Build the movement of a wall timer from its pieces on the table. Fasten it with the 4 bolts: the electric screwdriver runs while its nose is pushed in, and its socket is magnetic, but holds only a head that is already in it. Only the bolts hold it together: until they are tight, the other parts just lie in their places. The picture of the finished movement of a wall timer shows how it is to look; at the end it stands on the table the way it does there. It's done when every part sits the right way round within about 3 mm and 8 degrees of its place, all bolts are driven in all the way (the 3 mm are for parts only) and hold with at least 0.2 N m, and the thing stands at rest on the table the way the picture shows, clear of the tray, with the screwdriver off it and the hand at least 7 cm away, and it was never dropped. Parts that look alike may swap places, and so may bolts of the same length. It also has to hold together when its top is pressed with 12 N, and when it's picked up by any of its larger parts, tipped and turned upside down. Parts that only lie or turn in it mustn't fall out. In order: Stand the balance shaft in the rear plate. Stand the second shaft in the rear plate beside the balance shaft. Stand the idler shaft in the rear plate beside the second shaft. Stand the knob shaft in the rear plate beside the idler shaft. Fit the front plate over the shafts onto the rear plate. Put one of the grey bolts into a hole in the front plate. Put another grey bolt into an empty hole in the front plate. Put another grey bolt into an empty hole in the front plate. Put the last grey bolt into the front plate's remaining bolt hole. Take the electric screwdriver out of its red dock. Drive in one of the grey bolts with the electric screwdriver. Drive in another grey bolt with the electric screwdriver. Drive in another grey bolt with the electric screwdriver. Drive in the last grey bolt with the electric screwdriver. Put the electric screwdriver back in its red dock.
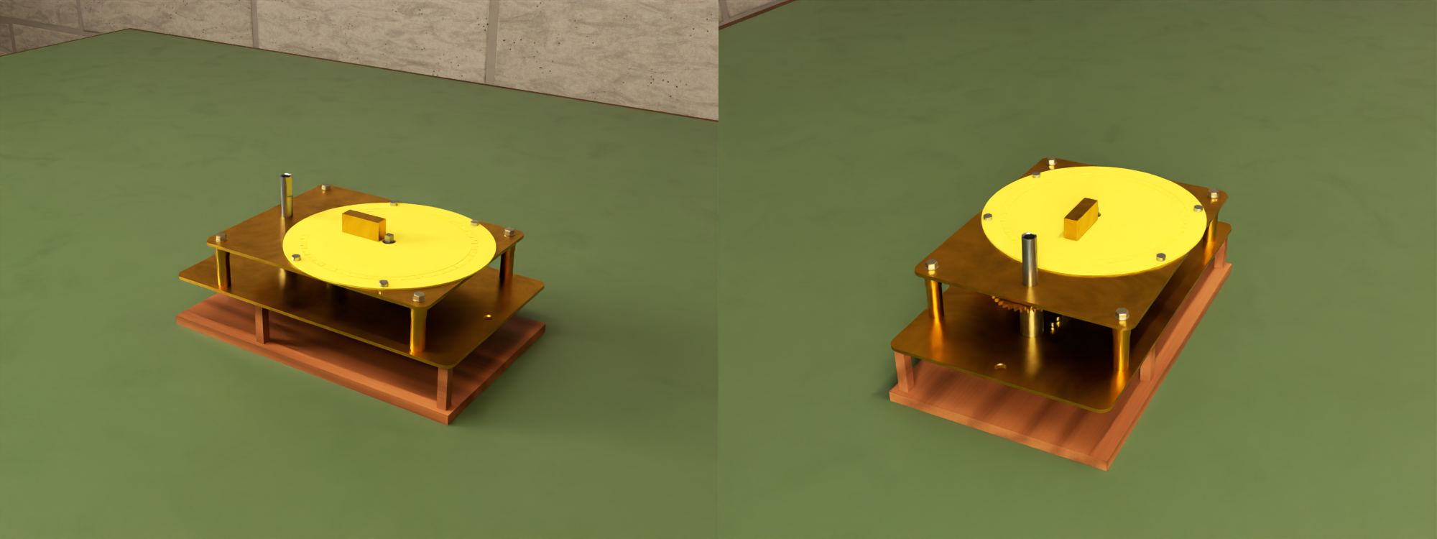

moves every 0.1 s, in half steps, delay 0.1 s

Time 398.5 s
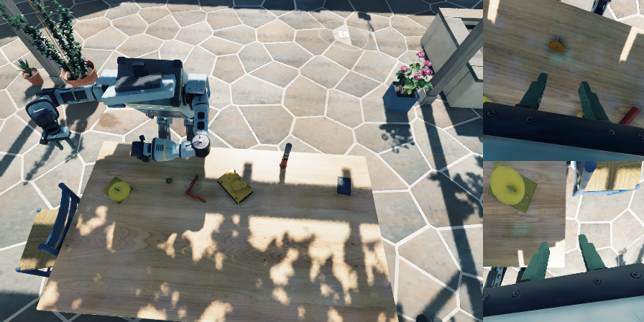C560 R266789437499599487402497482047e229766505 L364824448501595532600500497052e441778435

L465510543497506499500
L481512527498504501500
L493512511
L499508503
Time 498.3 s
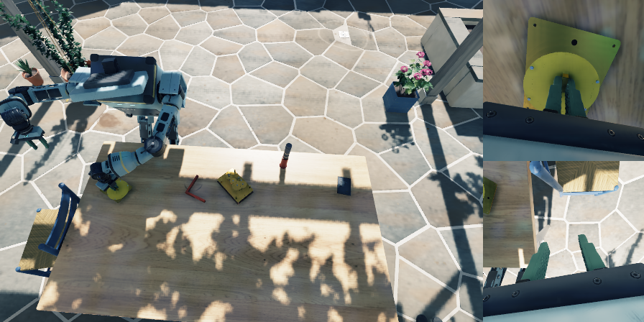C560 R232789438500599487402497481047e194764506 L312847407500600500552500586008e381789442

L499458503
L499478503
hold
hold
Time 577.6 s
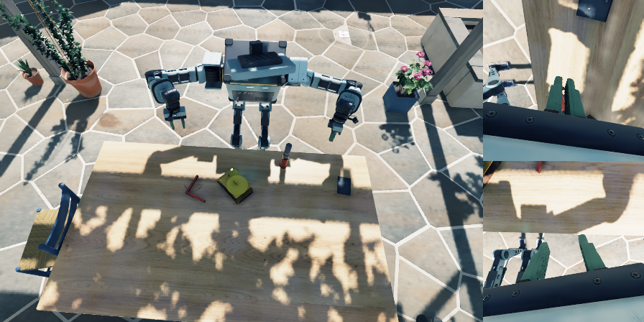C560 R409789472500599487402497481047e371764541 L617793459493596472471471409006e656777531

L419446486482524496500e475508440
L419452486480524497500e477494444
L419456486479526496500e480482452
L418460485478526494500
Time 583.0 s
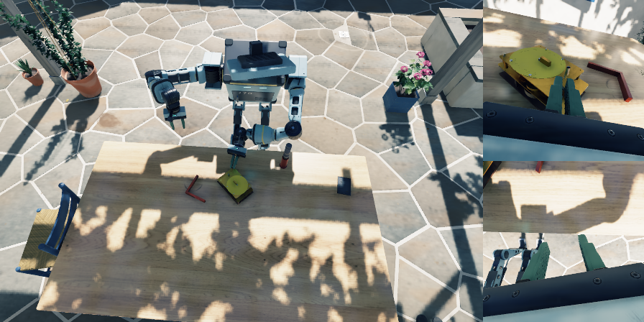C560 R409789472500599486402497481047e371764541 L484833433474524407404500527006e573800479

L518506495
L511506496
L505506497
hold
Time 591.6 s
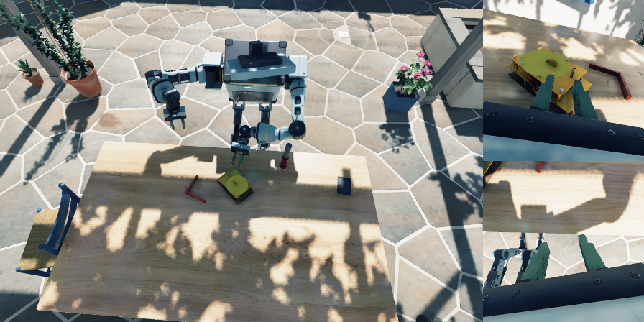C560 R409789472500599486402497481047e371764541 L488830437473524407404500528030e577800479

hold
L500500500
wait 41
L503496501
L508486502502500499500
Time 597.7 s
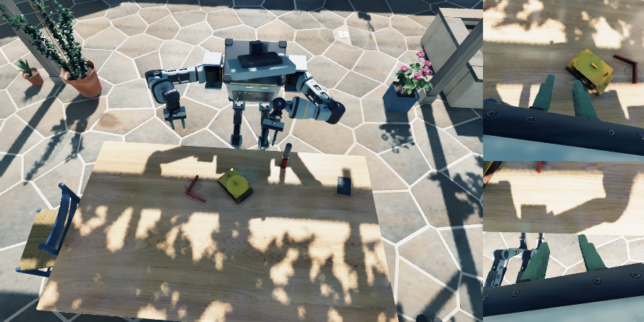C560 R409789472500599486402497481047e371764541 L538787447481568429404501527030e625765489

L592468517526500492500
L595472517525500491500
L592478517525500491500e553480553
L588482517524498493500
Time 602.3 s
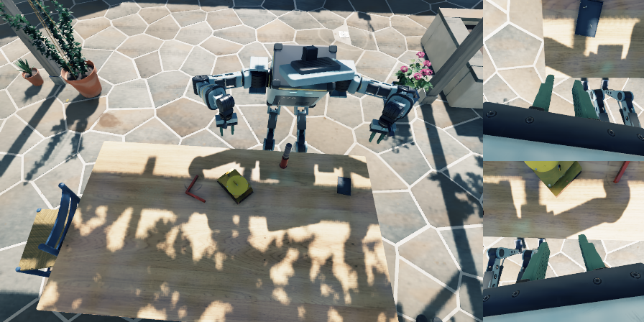C560 R481789462500599487402497481047e443764531 L681789452499599486404503528030e726765514

B504540500
B504539501
B503539501
B503539500
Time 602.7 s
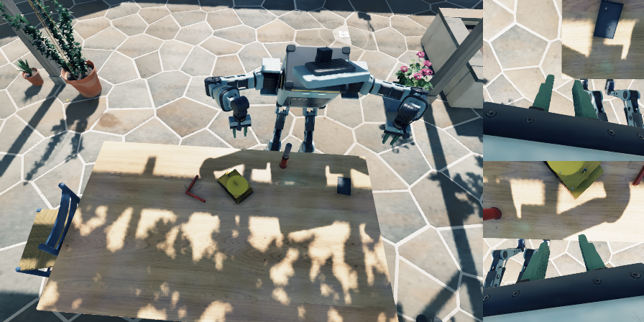C560 R498789459500599487402497480047e460764528 L698789449499599486404503527030e743765512

B503538500
B503537500
B503536500
B503535500
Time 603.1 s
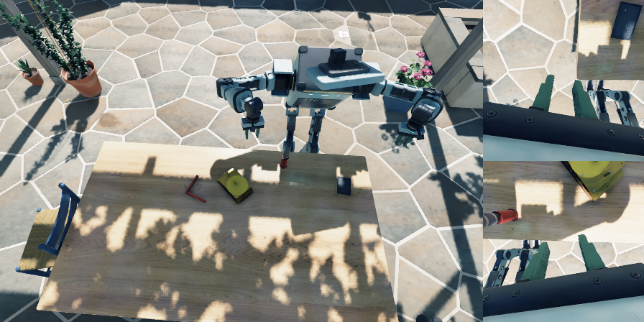C560 R514789457500599487402497480047e476764526 L714789447499599486404503527030e759765510

B503533500
B503531500
B503529500
B503528500
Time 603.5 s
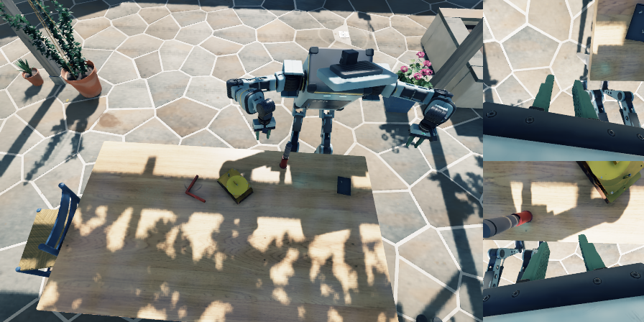C560 R528789455500599487402497480047e490764524 L727789445499599486404503527030e773765508

B502526500
B502524500
B502522500
B502520500
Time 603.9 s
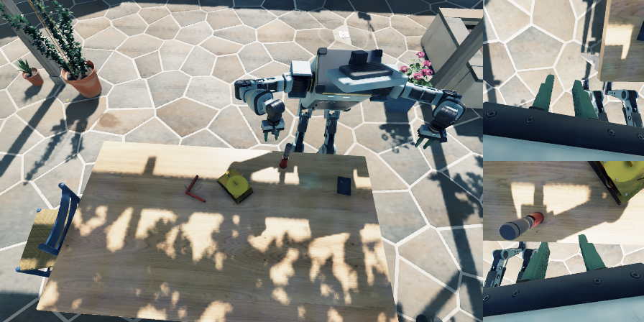C560 R539789454500599486402497480047e501764522 L738789444499599486404503527030e784765506

B502517500
B501515500
B501513500
B501510500
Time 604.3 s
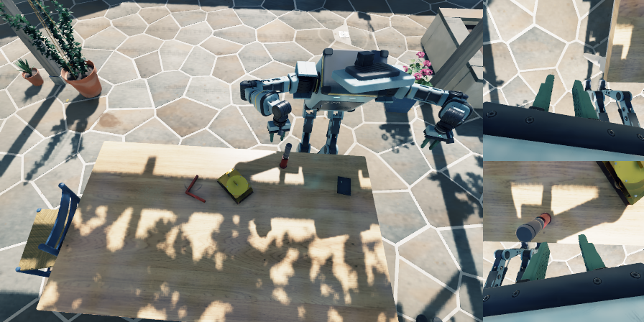C560 R545789453500599487402497480047e507764522 L745789443499599486404503527030e790765505

B501507500
B500505500
hold
hold
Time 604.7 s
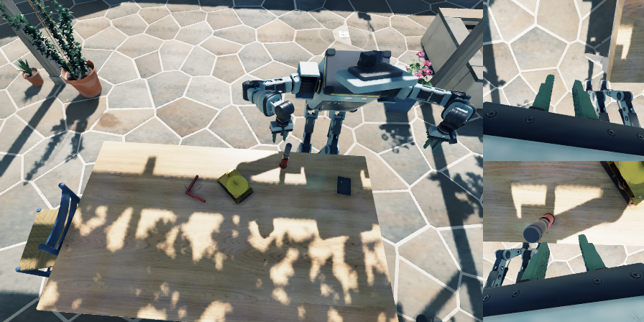C560 R548789453500599487402497480047e510764521 L747789443499599486404503527030e792765505

hold
hold
hold
hold
hold
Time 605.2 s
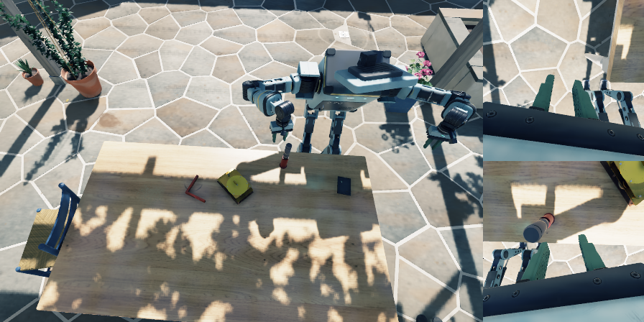C560 R548789453500599487402497480047e509764521 L747789443499599486404503527030e792765505

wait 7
R501498497500500500479
R502492492
R506484483
R512476468
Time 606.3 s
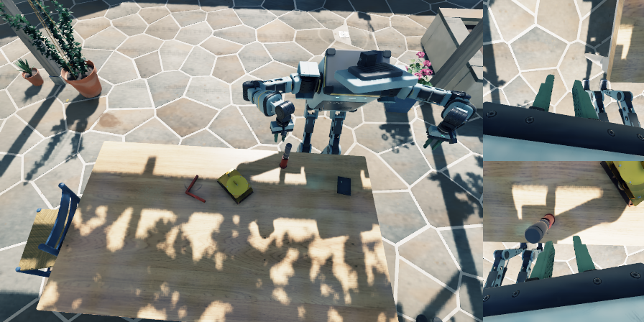C560 R548787451500599487402497480026e510763519 L747789443499599486404503527030e792765505

R517472453
R523470436503498501500
R528472424
R533478417e544470424
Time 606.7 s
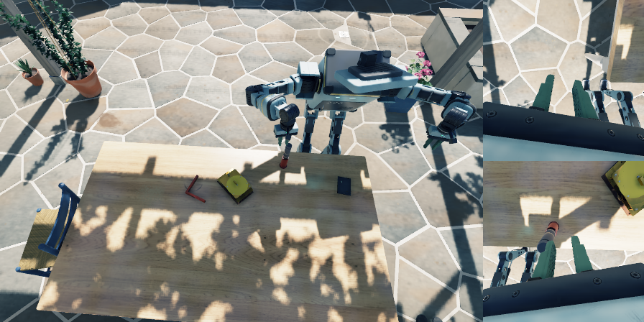C560 R553781438500599488402497479026e517760504 L747789443499599486404503527030e792765505

R535482416502500499500e548464431
R539486418e552464434
R542492421501500502500e557466438
R545492421500498500500 Le501494502
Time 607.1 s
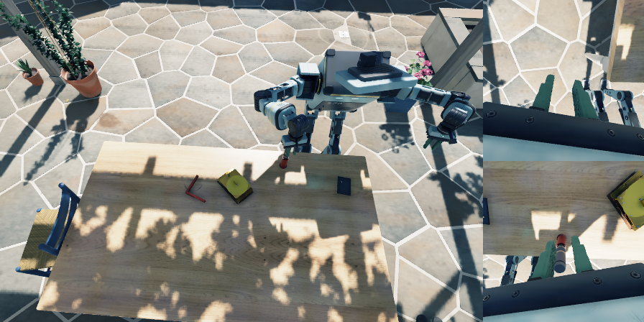C560 R562778421500599490402498479026e528752490 L747789443499599485404503527030e792766505

R546500423502498499500
R552506426
R558518432501500502500
R567524439503498501500
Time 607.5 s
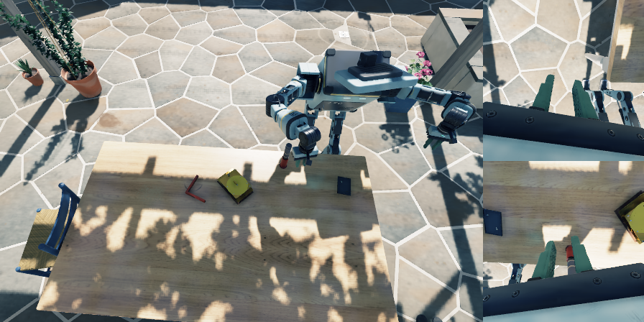C560 R573779405500600492402498478026e543750477 L747789443500599486404503527030e792765505

R574532449
R573538463
R571540476502500499500
R574542488503498501500
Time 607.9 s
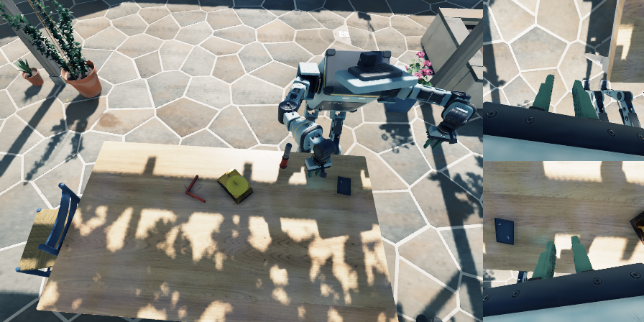C560 R589787397501600494403499477026e557752469 L747789443499599486404503527030e792765505

R577544498503498501500
R579550506
R576554512502500499500
R572556517502498499500
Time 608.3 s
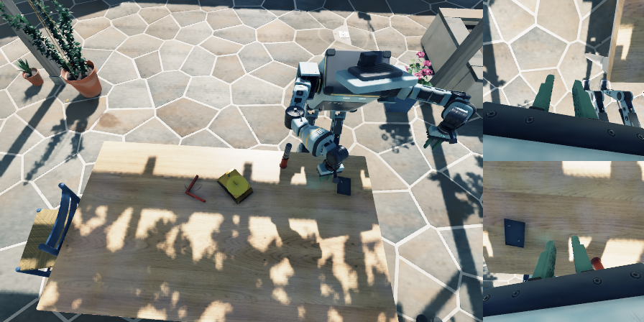C560 R605797398500600496403499477026e565757465 L747789443499599486404503527030e792765505

R567554521502498499500
R563554526
R561558530502500499500
R564560532
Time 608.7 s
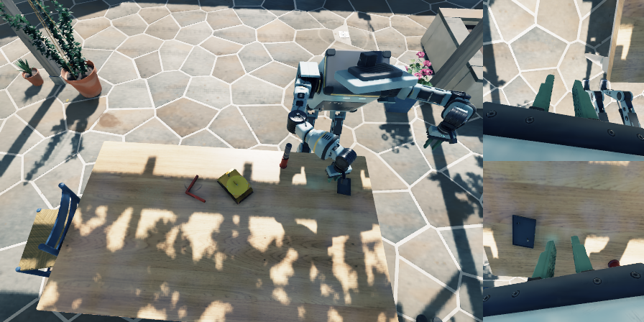C560 R619810404500600497403500476026e568763463 L747789443499599486404503527030e792765505

R565562534502498499500
R566562536502498499500
R565562537
R560562537502500499500
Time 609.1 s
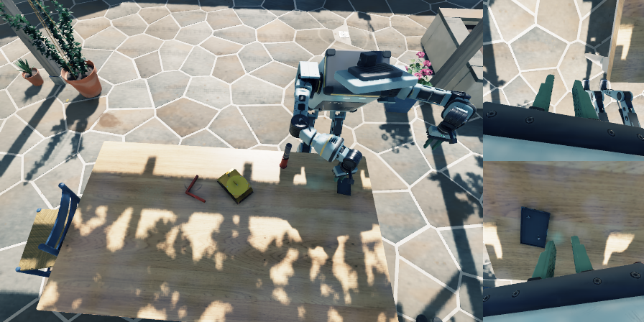C560 R633823412500600498403500475026e573770462 L747789443499599486404503527030e792765505

R557562536
R555568533503498501500
R555572531
R543568526502500499500
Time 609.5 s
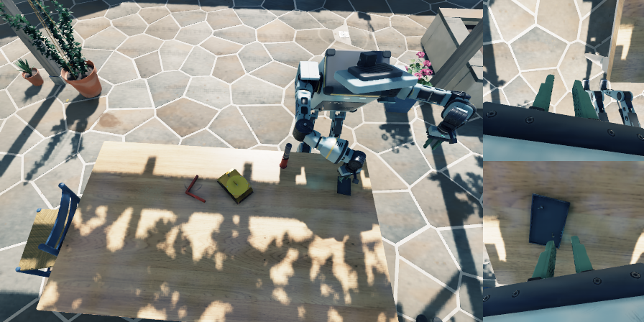C560 R645838419500600500403500474026e580778461 L747789443499599486404503527030e792765505

R530560517
R517550509
R508538507
R502522503
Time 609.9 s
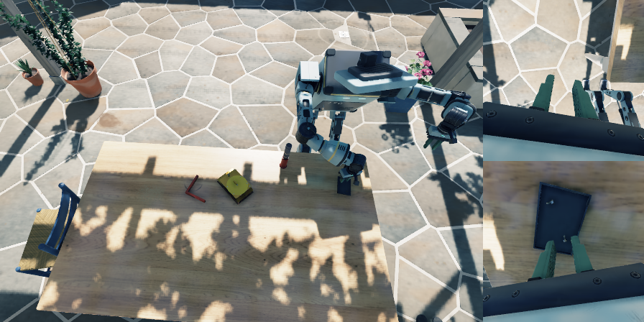C560 R650849422500600500403501475026e584784462 L747789443499599486404503527030e792765505

R501512502
hold
hold
hold
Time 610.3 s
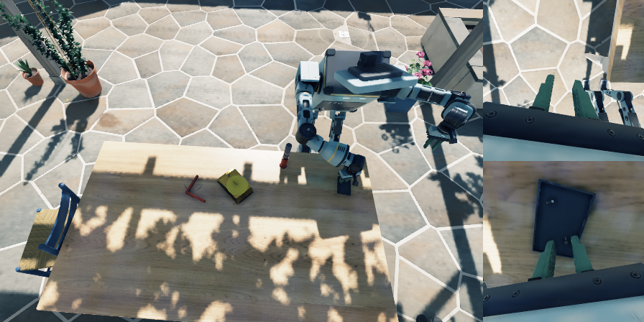C560 R650850422501600500403501475026e584784462 L747789443499599486404503527030e792765505

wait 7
R500502500500500500485
R497504499500502500500
R496508500500506500500
R496512500500506500500
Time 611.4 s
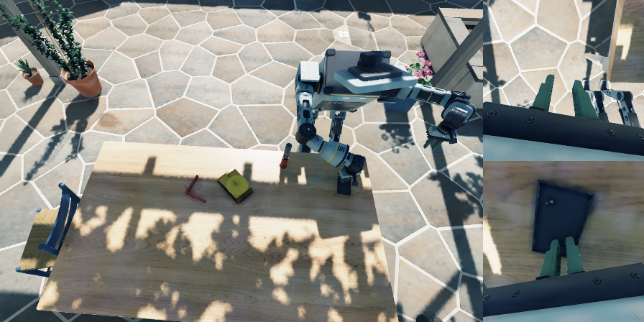C560 R649851422501600500403501477011e583785462 L747789443499599486404503527030e792765505

R498512501502506499500
R498506501
R500502500
hold
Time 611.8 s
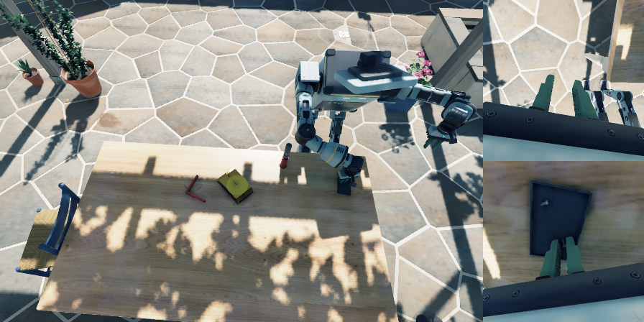C560 R649852422501600501402501480011e583786462 L747789443499599486404503527030e792765505

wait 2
R500504500
R500506500
R498508501
R500508500
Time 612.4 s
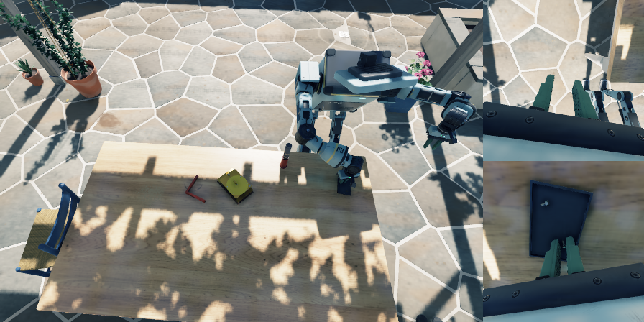C560 R649853422501600501402501479011e583786462 L747789443499599486404503527030e792765505

R500506500
hold
R500502500
hold
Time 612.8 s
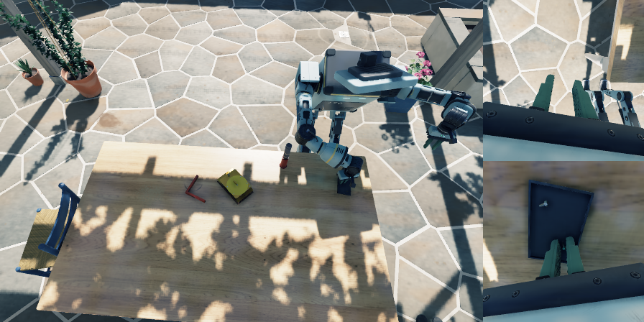C560 R649854422501600501402501479011e583787462 L747789443499599486404503527030e792765505

R502502499
hold
R501502502
R501502502
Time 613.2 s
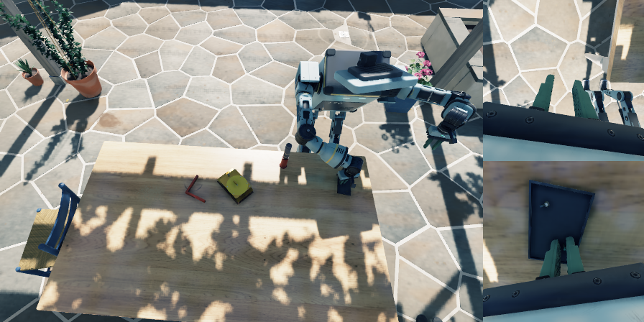C560 R649855422501600501402501479011e584787462 L747789443499599486404503527030e792765505

R500504500
hold
R500500500
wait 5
R500500500498500501489
hold
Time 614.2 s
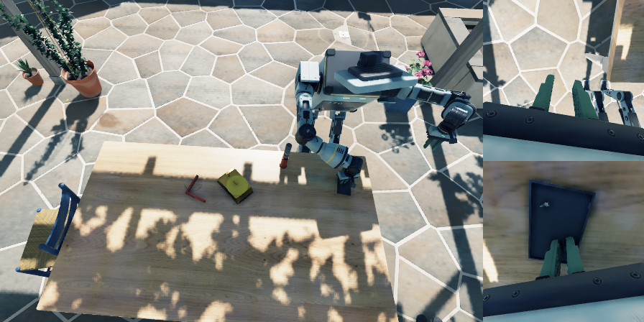C560 R649855422501600501402501480011e584787462 L747789443499599486404503527030e792765505

hold
hold
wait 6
R500496500
R500492500
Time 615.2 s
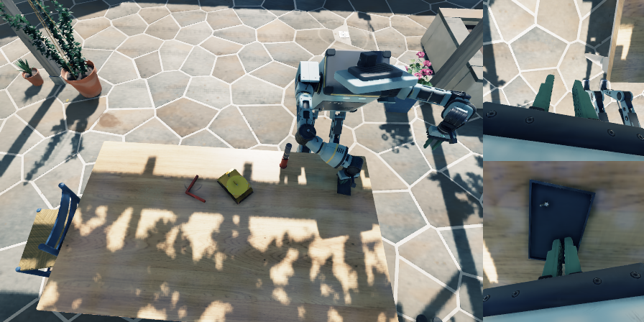C560 R649855422501600500402501479006e584787462 L747789443499599486404503527030e792765505

R502488499
R504490500
R509494500
R509500500
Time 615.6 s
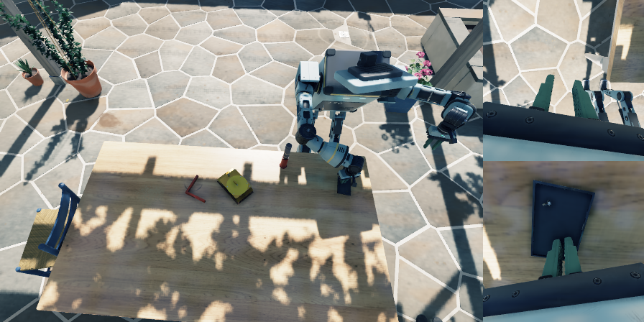C560 R650853422501600500402501479006e584786462 L747789443499599486404503527030e792765505

R506506499
R503510501
R500510500
R500506500
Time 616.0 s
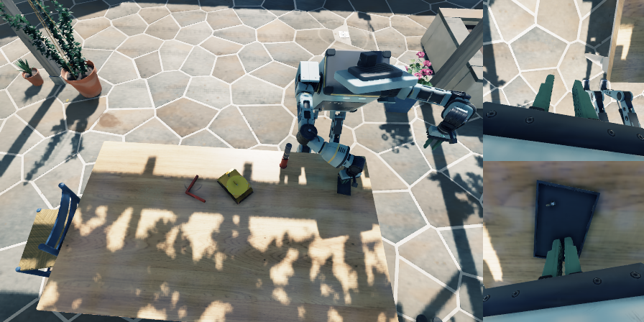C560 R651854422501600500402501479006e585787462 L747789443499599486404503527030e792765505

hold
hold
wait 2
R500500500500500500514
R500500500500500500506
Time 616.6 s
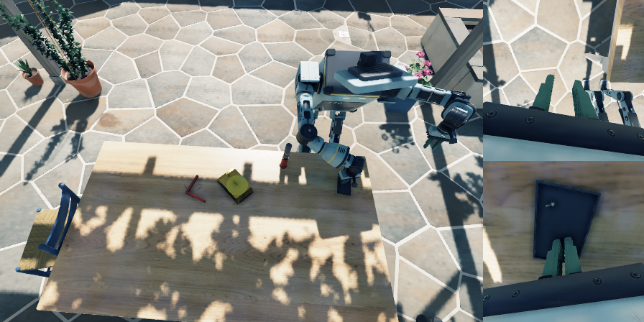C560 R651854422501600500402501479008e585787462 L747789443499599486404503527030e792765505

hold
hold
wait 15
R500496500
R500488500
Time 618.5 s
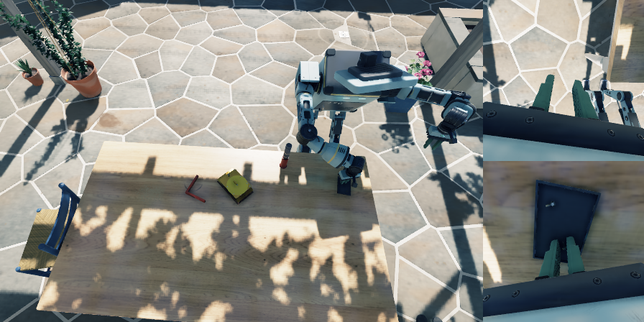C560 R651854422501600500402501479012e585787462 L747789443499599486404503527030e792765505

R502480503
R501476506502500499514
R500482512
R497492515501500502500
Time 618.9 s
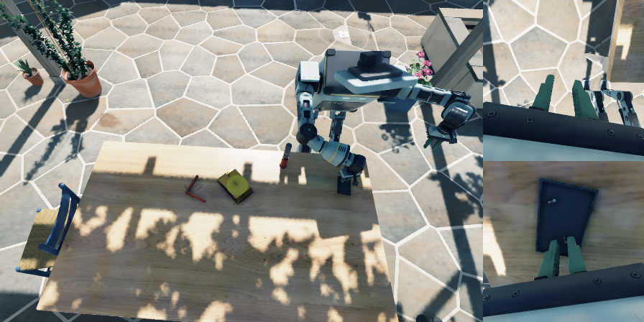C560 R651850424501600501402501479026e584785462 L747789443499599486404503527030e792765505

R496498514
hold
hold
hold
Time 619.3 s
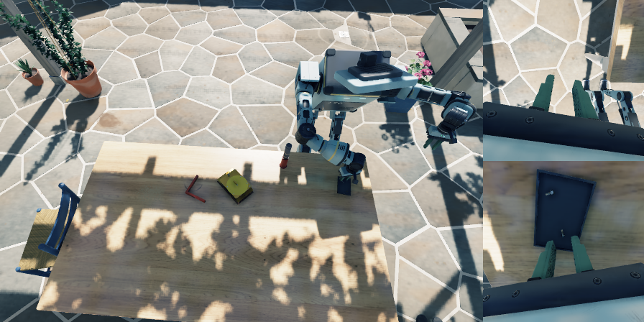C560 R651850425500600501402500479026e583784462 L747789443499599486404503527030e792765505

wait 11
R500500500500500500485
R500502500
R500506500500498500500
R500510500
